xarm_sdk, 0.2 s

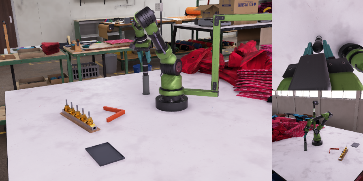R -176 -205 208, -32 3 -95, 9 100 0, 37. Camera 1451 399 540, -89 -36 -29, -37 93 -4
arm.set_servo_cartesian([-175.8, -204.6, 208.0, 179.8, -18.9, 175.0])
arm.set_gripper_position(335)

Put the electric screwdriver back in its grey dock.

arm.set_servo_cartesian([-175.8, -204.6, 207.1, 179.9, -19.0, 174.9])
arm.set_gripper_position(580)
